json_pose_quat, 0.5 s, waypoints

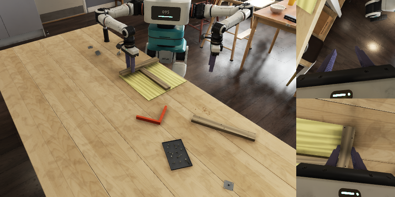R 505 -179 38, 1 -1 -100, -66 -75 0, 39. L 422 338 61, 0 0 -100, -100 0 0, 70. Base. Camera 1696 155 839, -75 -14 -65, -18 98 -1
{"right": {"position": [0.505, -0.179, 0.038], "rotation": [0.002, 0.935, -0.355, 0.007], "gripper": 0.039}, "left": {"position": [0.422, 0.338, 0.061], "rotation": [0.001, -0.707, 0.707, 0.000], "gripper": 0.070}, "base": [0.000, 0.000, 0.000]}

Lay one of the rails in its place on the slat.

{"right": {"position": [0.505, -0.178, 0.038], "rotation": [-0.002, 0.935, -0.355, 0.005], "gripper": 0.062}, "left": {"position": [0.422, 0.338, 0.060], "rotation": [0.001, -0.708, 0.706, 0.000]}}
